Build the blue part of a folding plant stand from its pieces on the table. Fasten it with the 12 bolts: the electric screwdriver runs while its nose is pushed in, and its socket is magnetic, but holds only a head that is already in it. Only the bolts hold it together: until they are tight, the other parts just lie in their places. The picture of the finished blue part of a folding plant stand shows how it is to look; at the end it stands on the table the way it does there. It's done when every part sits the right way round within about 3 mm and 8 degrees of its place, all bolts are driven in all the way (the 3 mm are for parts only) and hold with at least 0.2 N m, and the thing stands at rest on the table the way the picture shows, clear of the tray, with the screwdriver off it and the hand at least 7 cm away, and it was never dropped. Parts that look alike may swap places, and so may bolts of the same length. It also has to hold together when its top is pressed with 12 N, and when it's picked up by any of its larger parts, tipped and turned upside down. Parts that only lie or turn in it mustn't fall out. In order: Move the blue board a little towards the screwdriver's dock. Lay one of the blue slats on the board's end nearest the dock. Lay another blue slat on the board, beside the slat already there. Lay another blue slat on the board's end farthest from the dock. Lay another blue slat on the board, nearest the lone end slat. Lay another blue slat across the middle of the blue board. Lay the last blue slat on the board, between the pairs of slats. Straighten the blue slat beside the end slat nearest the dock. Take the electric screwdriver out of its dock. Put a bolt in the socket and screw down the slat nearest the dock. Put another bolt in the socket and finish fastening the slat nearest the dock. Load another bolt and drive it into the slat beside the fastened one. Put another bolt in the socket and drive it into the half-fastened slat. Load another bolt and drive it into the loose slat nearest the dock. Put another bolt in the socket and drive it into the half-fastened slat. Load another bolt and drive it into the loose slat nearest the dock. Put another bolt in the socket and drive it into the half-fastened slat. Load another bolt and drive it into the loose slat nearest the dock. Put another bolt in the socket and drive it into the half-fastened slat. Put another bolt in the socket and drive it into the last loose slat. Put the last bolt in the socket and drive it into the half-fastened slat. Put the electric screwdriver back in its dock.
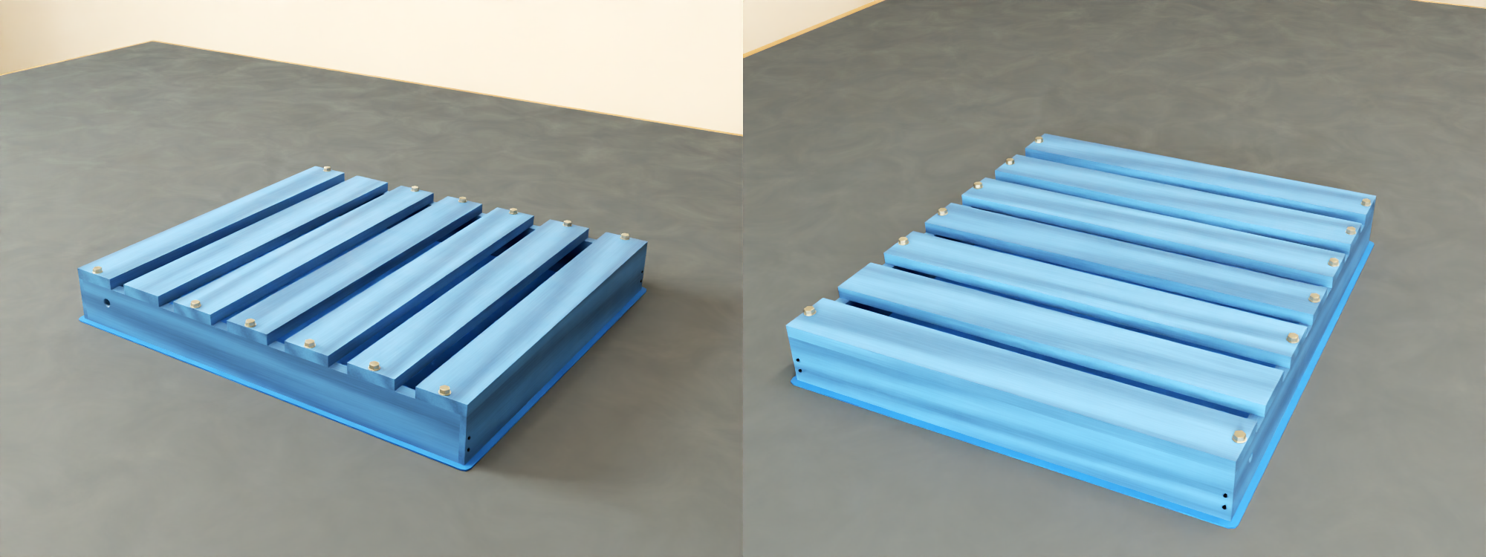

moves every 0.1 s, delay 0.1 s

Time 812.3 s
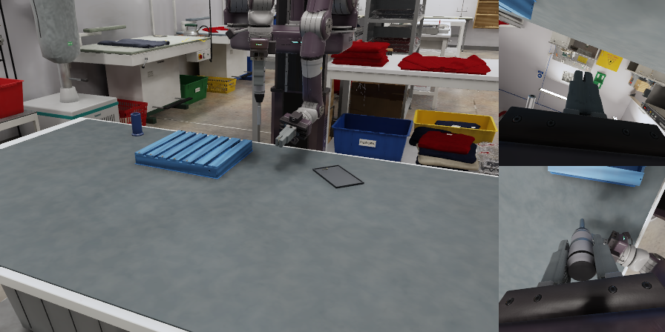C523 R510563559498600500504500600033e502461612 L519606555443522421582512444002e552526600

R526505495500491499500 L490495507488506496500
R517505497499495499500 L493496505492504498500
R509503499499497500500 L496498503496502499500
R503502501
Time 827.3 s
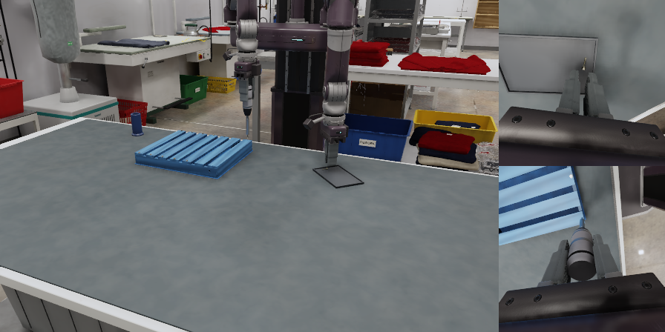C523 R497586607499600500548500588033e496460618 L564627560501600500481501598012e564500567

R500501502
R499501501
R499501502
R500499501
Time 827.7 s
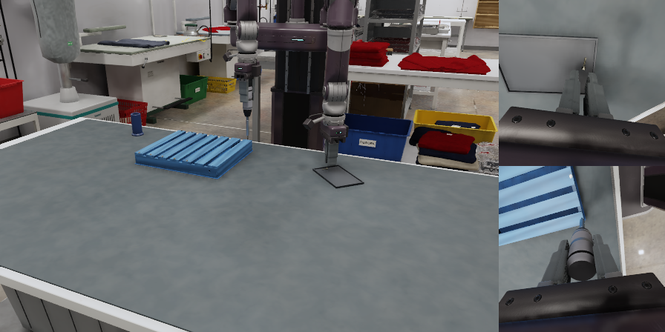C523 R497587607500600500548500588033e496461618 L564627560501600500481501598012e564500567

R500498500
R499499500
R499499500
R499499499
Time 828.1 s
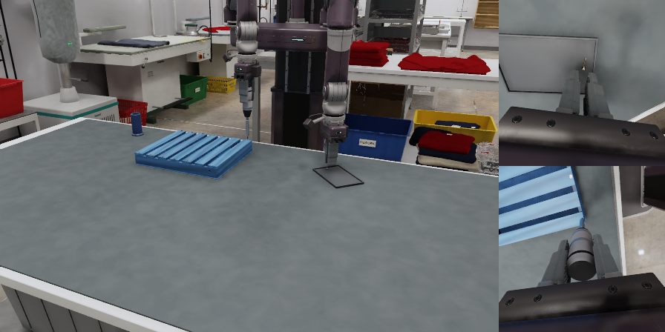C523 R497587607499600500548500588033e496461618 L564627560501600500481501598012e564500567

R500499500
R501499501
R502499502
R502499503
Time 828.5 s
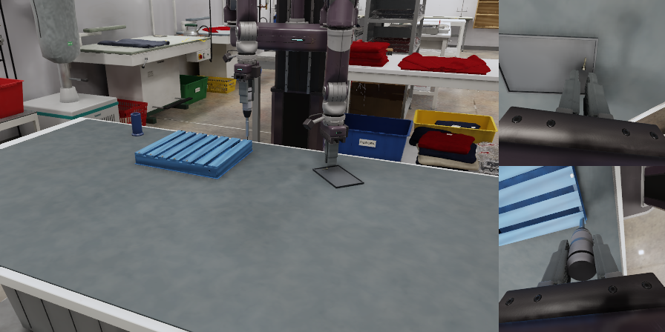C523 R497587606499600500548500588033e497461617 L564627560501600500481501598012e564500567

R500499503
R498499502
R498499502
R498499502
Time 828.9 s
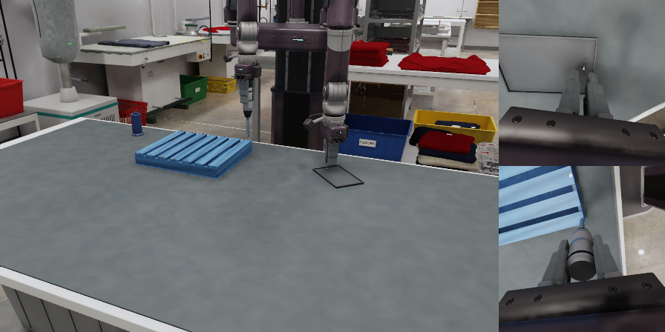C523 R497587607499600500548500588033e496461618 L564627560501600500481501598012e564500567

R498499502
R498499502
R499500502
R501501501
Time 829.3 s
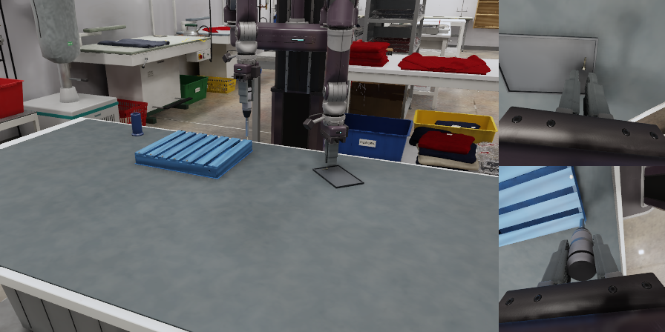C523 R497588607500600500548500588033e496461617 L564627560501600500481501598012e564500567

hold
hold
hold
hold
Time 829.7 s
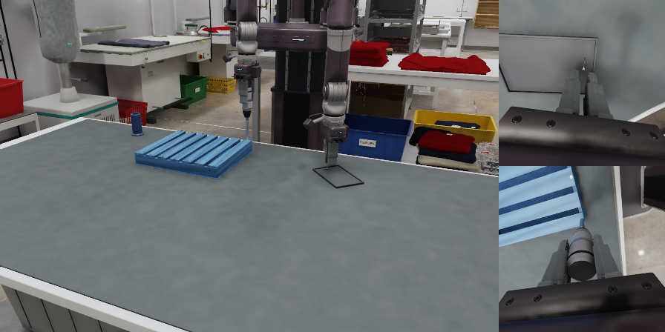C523 R497588607499600501548500588033e496461618 L564627560501600500481501598012e564500567

hold
hold
hold
hold
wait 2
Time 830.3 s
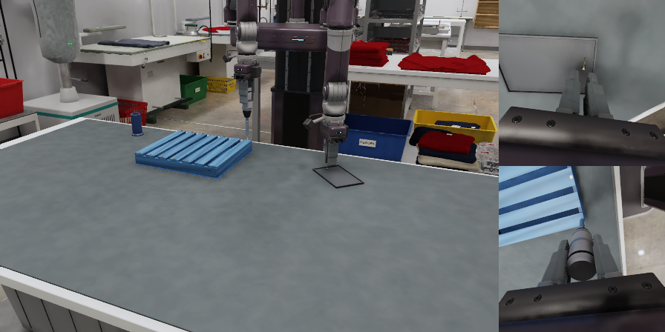C523 R497588607499600501548500588033e496461618 L564627560501600500481501598012e564500567

hold
hold
hold
hold
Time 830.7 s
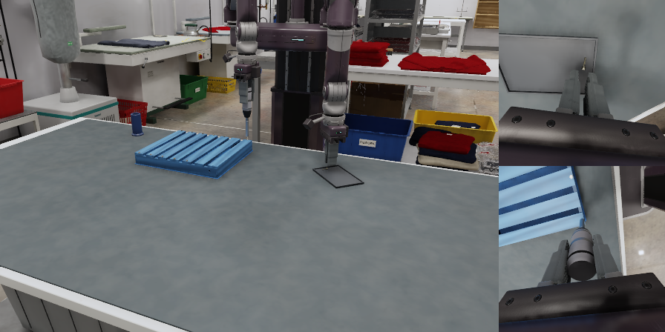C523 R497588607499600501548500588033e496461618 L564627560501600500481501598012e564500567

hold
hold
R500498502
R499495503
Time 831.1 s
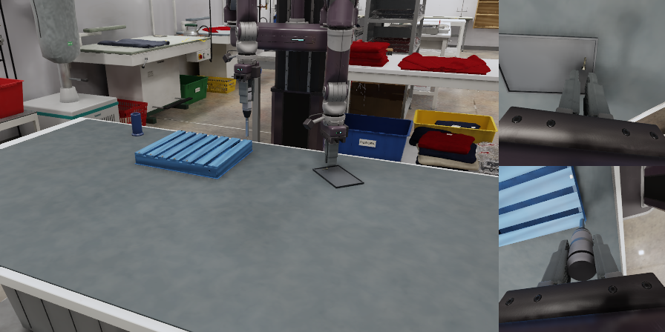C523 R497587607499600500548500588033e496461618 L564627560501600500481501598012e564500567

R499497502
R500501501
hold
R500498501
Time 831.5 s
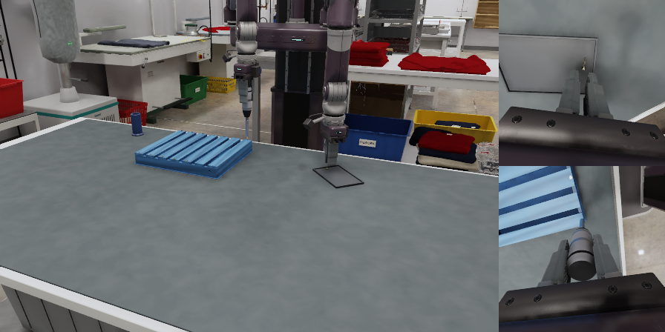C523 R497587607499600501548500588033e496461618 L564627560501600500481501598012e564500567

R501498501
R501499501
R501499500
R502499500
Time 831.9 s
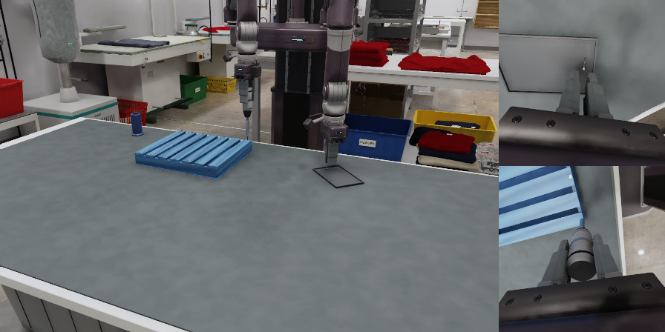C523 R497587607499600500548500588033e496461618 L564627560501600500481501598012e564500567

hold
R500499503
R499499504
R499499504
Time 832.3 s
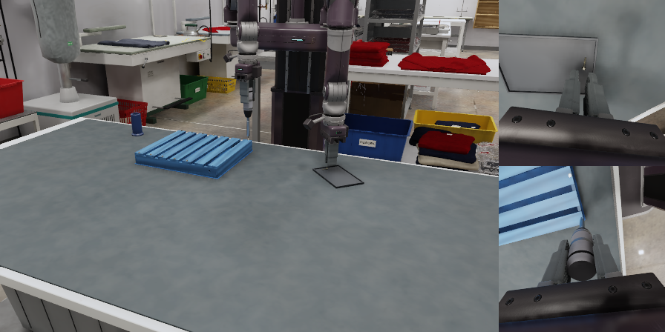C523 R497588607499600500548500588033e497461618 L564627560501600500481501598012e564500567

R499499502
R499499500
R499499500
R499499499
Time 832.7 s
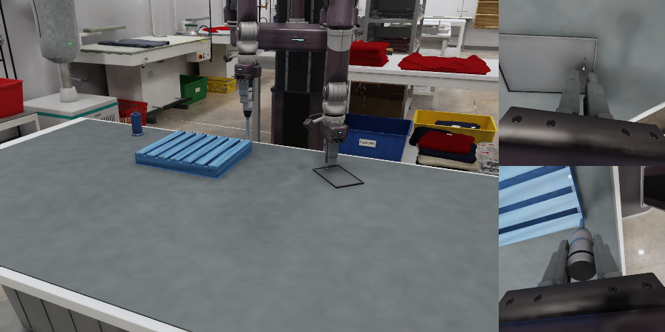C523 R497588607500600500548500588033e496461618 L564627560501600500481501598012e564500567

R498499499
R498499499
R500499500
R501500502
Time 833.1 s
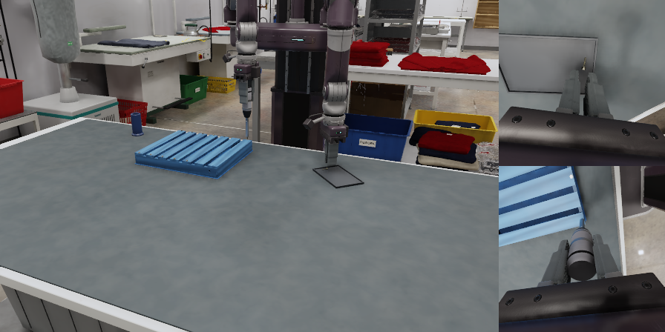C523 R497588607500600501548500588033e496461617 L564627560501600500481501598012e564500567

hold
hold
hold
R500499502
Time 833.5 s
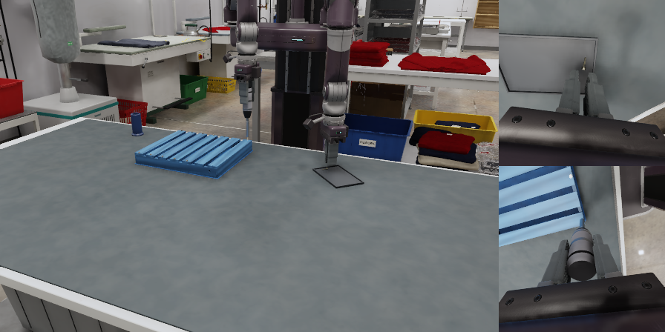C523 R497588607499600501548500588033e496462618 L564627560501600500481501598012e564500567

hold
Re500500496
hold
hold
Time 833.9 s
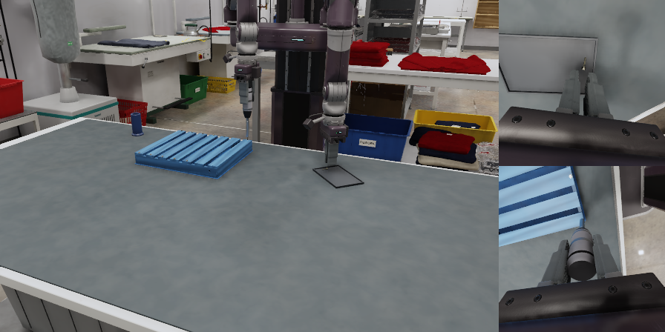C523 R497588607499600500548500588033e496462618 L564627560501600500481501598012e564500567

hold
hold
hold
hold
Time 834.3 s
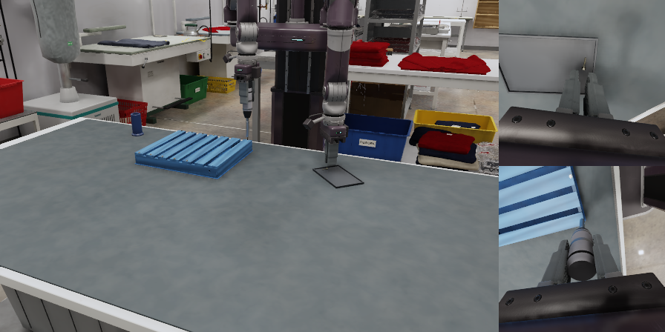C523 R497588607499600501548500588033e496462618 L564627560501600500481501598012e564500567

hold
hold
hold
hold
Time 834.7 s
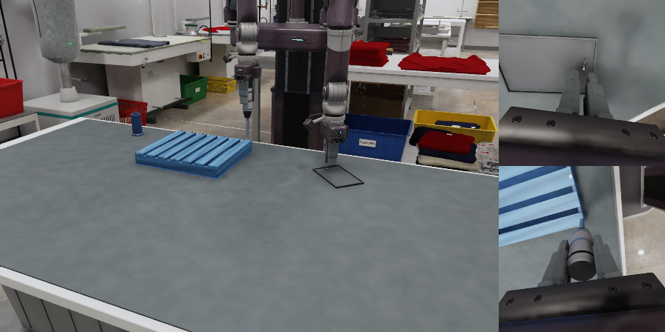C523 R497588607499600501548500588033e496462617 L564627560501600500481501598012e564500567

hold
hold
hold
hold
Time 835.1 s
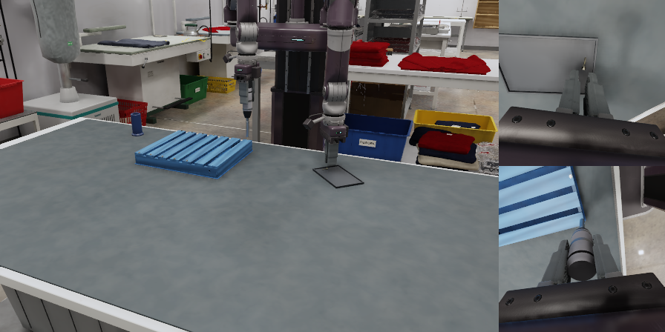C523 R497588607499600501548500588033e496462618 L564627560501600500481501598012e564500567

hold
hold
L499499501500500500495
R500501502 L497500501
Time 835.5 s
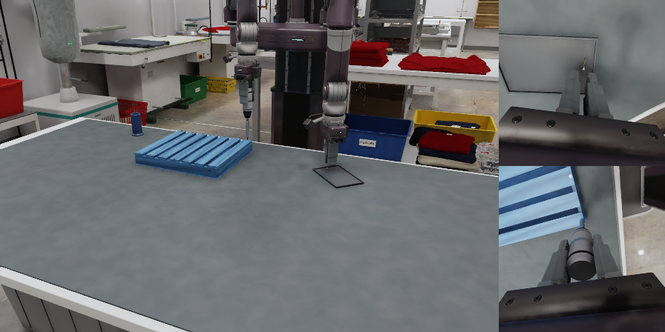C523 R497588607499600501548500588033e496462618 L564627560501600500481501598011e564500566

R499502502 L495501500
R499504502 L491501499500500501500
R499505502 L487501498
R499503502 L487502498
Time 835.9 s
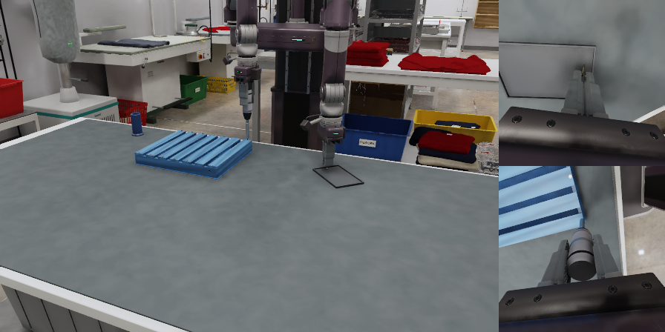C523 R497590607499600500548500588033e496464617 L560628559500600500481500598004e561501567

R499503502 L489503498
L492504499
R500502501 L496504500
L499503499
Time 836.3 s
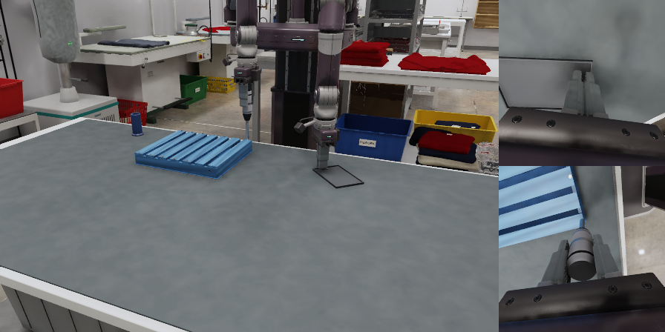C523 R497591607500600500548500588033e496464617 L557630559500600500481500598004e559503567

L501502500
R499502502 L502501501
L503500501500499500500
L505499501
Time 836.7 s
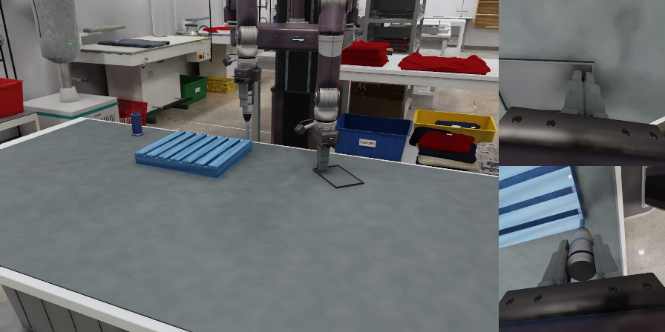C523 R497591607500600500548500588033e496464617 L557631559500600500480500598004e559504567

L506499501
L505499501
R500502501 L505499502
L506498502
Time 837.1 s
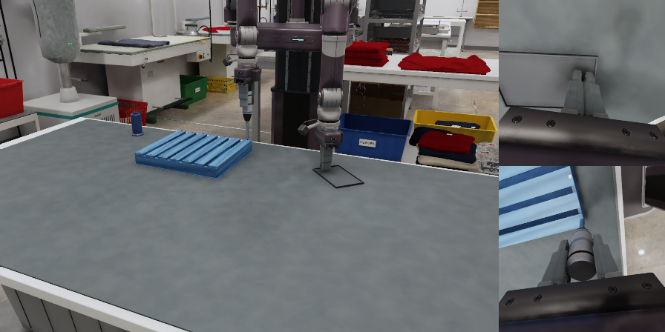C523 R497591607499600500548500588033e496465618 L560631559500600500480500598004e562504567

L506498502
L506499502
L506500502
L505499502
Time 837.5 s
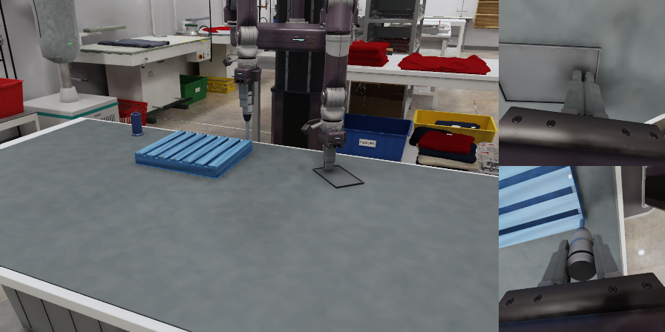C523 R497591607499600500548500588033e496465617 L563631559500600500480500598004e564504567

L504499502
R499502502 L503499501
hold
R499502501 L500498502
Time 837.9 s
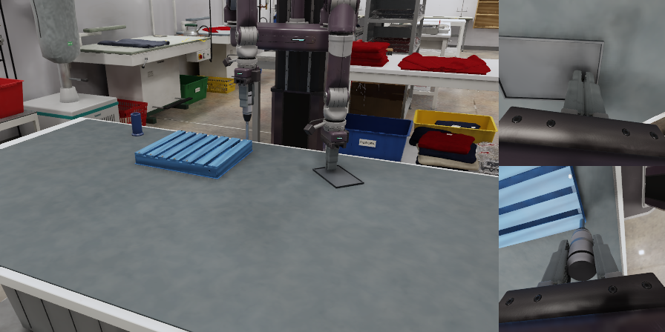C523 R497591607500600500548500588033e496465617 L564631559500600500480500598004e565504567

L499497502
L498496501
L499496501500500500507
L503496502
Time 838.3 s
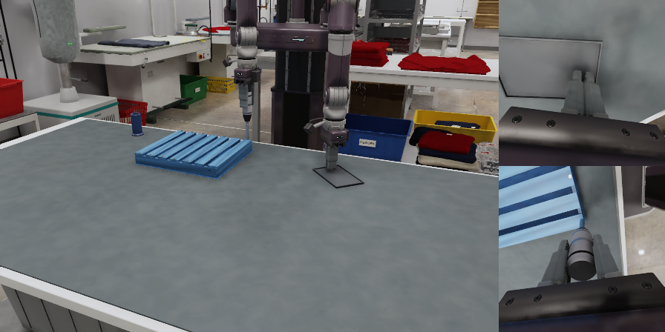C523 R497591607500600500548500588033e496465617 L564630559500600500480500598010e565503567

L507495503
R499502501 L510495504
L511496503
L508497503
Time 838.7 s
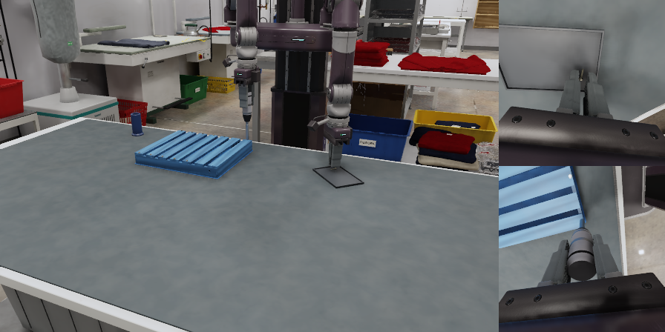C523 R497592607500600500548500588033e496465617 L568628560500600500480500598011e569501568

L505498503
hold
R499502501
L500499501
